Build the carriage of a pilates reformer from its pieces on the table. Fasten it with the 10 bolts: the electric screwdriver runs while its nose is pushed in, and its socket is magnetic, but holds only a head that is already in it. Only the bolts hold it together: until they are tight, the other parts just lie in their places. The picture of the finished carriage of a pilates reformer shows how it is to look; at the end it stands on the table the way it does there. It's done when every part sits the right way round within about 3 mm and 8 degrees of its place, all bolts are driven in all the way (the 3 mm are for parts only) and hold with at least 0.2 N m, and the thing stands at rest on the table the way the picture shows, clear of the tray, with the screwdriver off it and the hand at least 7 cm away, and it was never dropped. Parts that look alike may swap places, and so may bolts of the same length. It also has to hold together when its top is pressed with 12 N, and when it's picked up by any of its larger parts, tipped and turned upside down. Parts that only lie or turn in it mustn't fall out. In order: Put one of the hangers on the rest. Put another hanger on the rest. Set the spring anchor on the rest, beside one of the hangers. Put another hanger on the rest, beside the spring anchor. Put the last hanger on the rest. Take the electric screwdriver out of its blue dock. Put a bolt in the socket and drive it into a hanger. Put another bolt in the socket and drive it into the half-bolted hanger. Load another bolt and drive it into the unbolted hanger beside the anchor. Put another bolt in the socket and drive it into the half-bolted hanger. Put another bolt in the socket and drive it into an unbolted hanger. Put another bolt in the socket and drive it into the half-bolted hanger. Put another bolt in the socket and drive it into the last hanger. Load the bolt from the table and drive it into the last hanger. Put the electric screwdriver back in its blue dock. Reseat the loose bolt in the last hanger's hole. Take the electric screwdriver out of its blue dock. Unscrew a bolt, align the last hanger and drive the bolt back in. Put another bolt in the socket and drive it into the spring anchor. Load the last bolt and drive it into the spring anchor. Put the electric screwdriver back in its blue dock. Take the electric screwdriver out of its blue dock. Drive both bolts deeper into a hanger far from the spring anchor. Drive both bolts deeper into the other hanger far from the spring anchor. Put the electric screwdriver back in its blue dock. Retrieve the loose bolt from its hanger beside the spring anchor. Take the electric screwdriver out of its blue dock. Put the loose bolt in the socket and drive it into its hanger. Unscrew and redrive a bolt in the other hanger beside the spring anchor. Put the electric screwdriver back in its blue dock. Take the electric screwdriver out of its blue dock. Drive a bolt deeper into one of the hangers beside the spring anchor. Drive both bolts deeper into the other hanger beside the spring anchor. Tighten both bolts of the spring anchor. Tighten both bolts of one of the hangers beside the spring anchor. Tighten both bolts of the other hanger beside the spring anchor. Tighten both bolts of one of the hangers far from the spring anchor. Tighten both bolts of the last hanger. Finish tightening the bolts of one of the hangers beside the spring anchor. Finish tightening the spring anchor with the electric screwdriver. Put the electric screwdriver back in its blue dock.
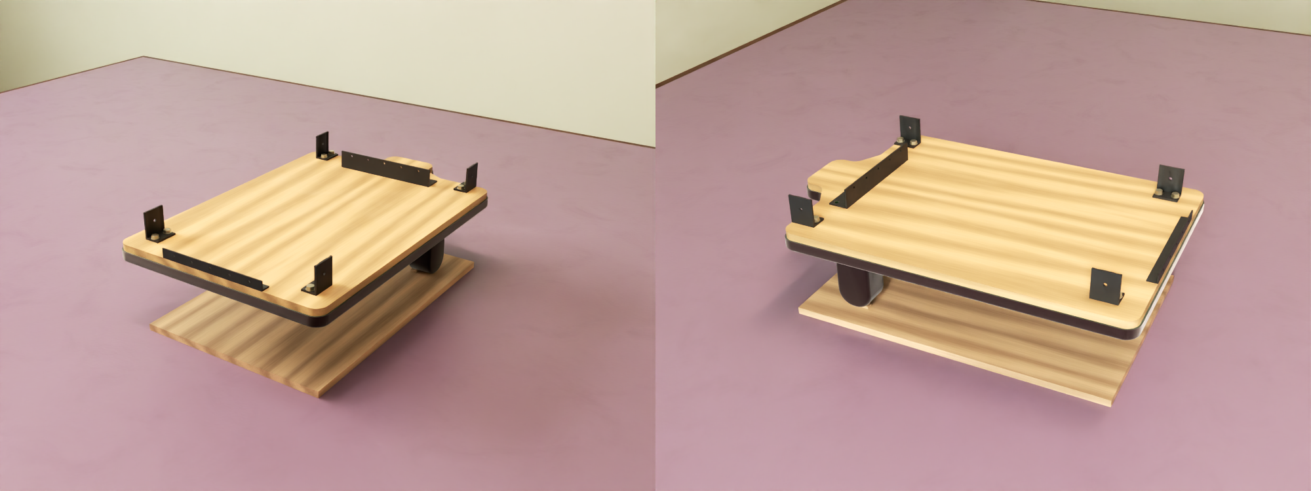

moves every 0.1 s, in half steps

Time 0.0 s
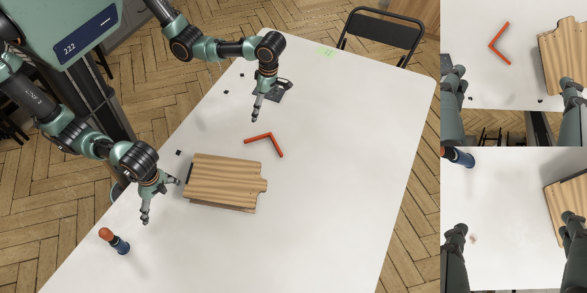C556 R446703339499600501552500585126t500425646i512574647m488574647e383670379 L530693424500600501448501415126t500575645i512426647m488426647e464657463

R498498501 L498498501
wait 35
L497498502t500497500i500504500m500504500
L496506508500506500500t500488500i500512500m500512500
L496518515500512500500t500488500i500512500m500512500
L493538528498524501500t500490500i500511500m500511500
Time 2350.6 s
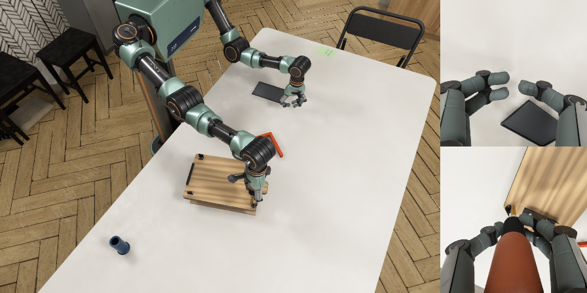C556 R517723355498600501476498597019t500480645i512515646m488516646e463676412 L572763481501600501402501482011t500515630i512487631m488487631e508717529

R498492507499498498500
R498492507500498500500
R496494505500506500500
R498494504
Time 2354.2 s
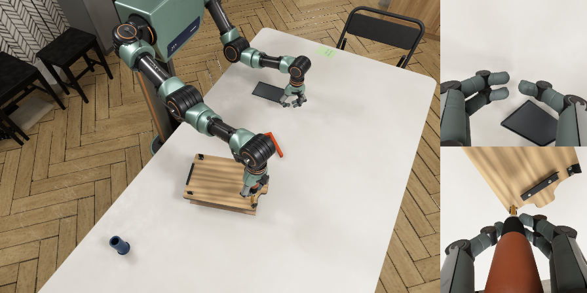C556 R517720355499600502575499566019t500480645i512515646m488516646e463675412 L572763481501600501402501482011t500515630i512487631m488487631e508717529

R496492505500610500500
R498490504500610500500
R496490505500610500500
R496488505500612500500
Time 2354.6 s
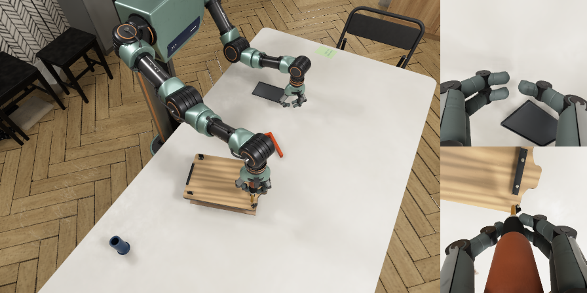C556 R517719356501600502600499494019t500480645i512515646m488516646e463676412 L572763481501600501402501482011t500515630i512487631m488487631e508717529

R496490505500612500500
R499490506500610500500
R499492506498612501500
R499492506498612501500
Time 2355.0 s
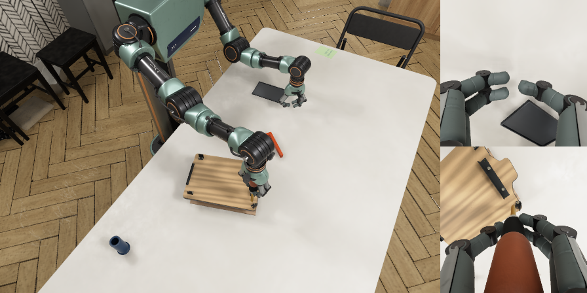C556 R518718356502600501567499425019t500480645i512515646m488516646e463676412 L572763481501600501402501482011t500515630i512487631m488487631e508717529

R496492505500612500500
R498492504499610498500
R498492504499612498500
R498490504500612500500
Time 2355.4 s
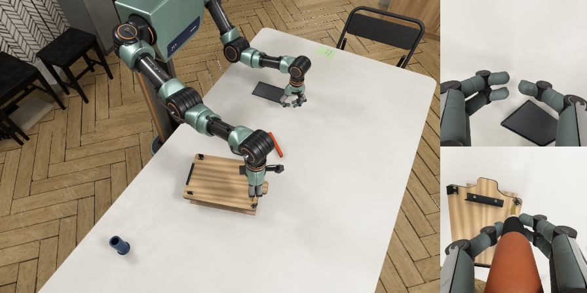C556 R518718356502600499495499400019t500480645i512515646m488516646e463677412 L572763481501600501402501482011t500515630i512487631m488487631e508717529

R498488504500612500500
R498490504500610500500
R499494506500612500500
R499496506500612500500
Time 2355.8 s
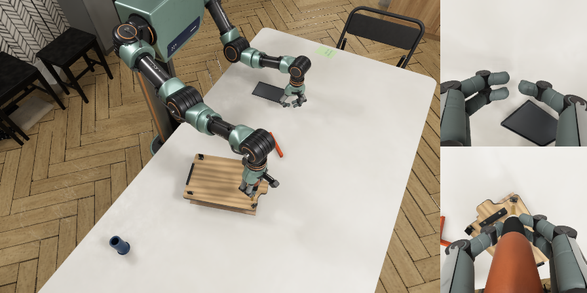C556 R518717355500600498425499433019t500480645i512515646m488516646e463676412 L572763481501600501402501482011t500515630i512487631m488487631e508717529

R498496504500612500500
R496496505498610501500
R496494505498610501500
R498494504500612500500
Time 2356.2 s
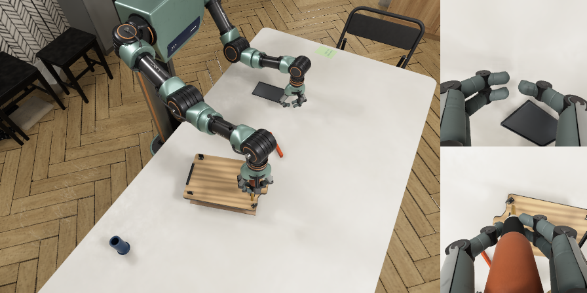C556 R518717356498600498400498506019t500480645i512515646m488516646e464675412 L572763481501600501402501482011t500515630i512487631m488487631e508717529

R497494502499604498500
R495494504500568500500
R496496505500528500500
hold
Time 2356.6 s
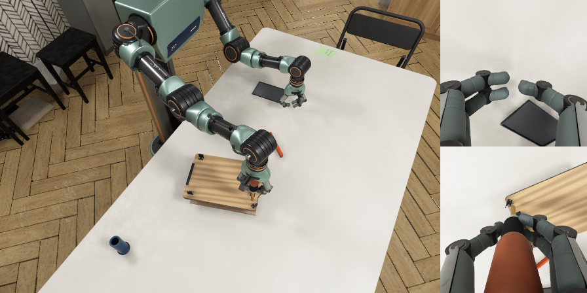C556 R518717355498600500415498553019t500480645i512515646m488516646e464674412 L572763481501600501402501482011t500515630i512487631m488487631e508717529

hold
hold
hold
hold
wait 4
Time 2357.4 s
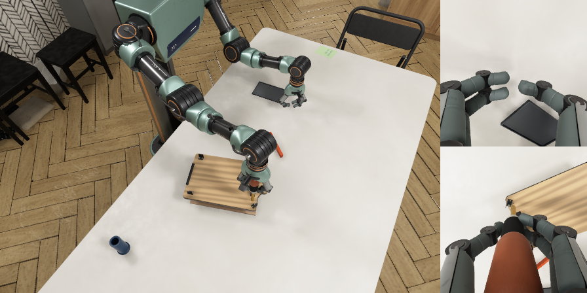C556 R518717355498600499415498553019t500480645i512515646m488516646e464674412 L572763481501600501402501482011t500515630i512487631m488487631e508717529

hold
hold
hold
hold
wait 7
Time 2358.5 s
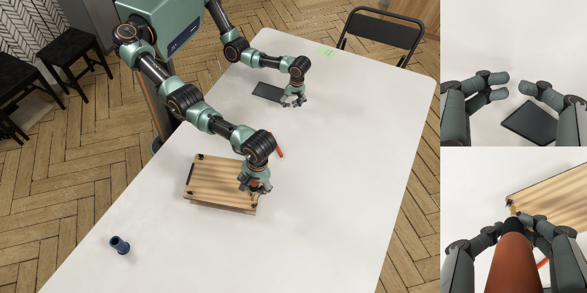C556 R518717355498600499415498553019t500480645i512515646m488516646e464674412 L572763481501600501402501482011t500515630i512487631m488487631e508717529

hold
hold
hold
hold
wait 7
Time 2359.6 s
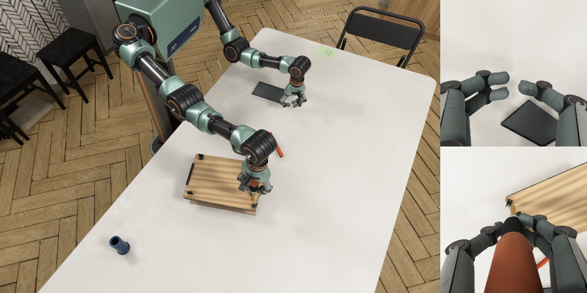C556 R518717355498600499415498553019t500480645i512515646m488516646e464674412 L572763481501600501402501482011t500515630i512487631m488487631e508717529

hold
hold
hold
hold
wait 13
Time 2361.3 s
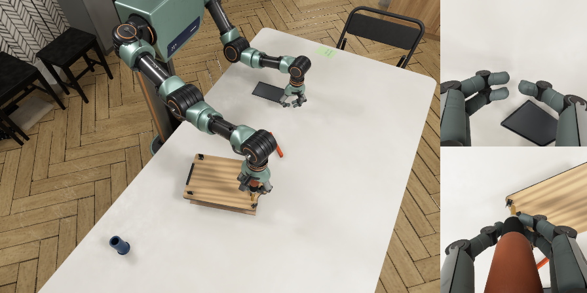C556 R518717355498600499415498553019t500480645i512515646m488516646e464674412 L572763481501600501402501482011t500515630i512487631m488487631e508717529

R496494505
R498490507
R498486507500494500500
R496482505500480500500
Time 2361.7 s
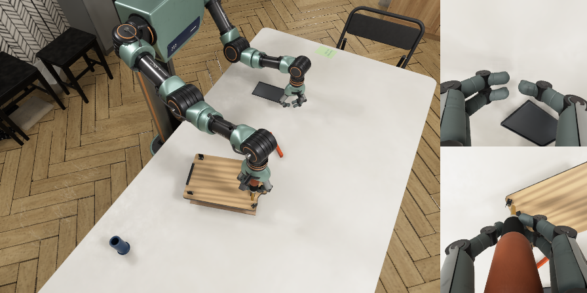C556 R518716355498600500414498552019t500480645i512515646m488516646e464674412 L572763481501600501402501482011t500515630i512487631m488487631e508717529

R496482505500462500500
R496484505500438500500
R498488504500420500500
R497492502502406499500
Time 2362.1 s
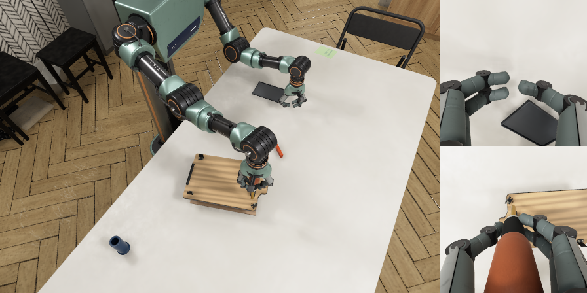C556 R518714355498600499401498514019t500480645i512515646m488516646e464673412 L572763481501600501402501482011t500515630i512487631m488487631e508717529

R497494502500400497500
R497496502499396498500
R497496502499394498500
R497496502500398500500
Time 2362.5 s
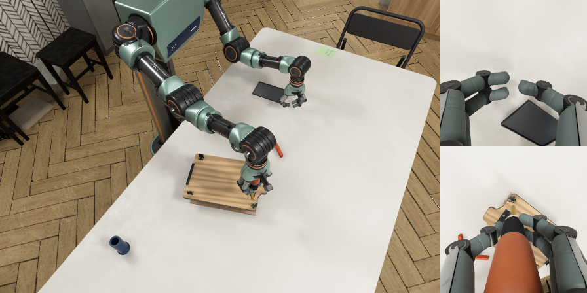C556 R518714355500600499416499446019t500480645i512515646m488516646e463674412 L572763481501600501402501482011t500515630i512487631m488487631e508717529

R497494502500396500500
R497494502500396500500
R497494502499396498500
R497496502499398498500
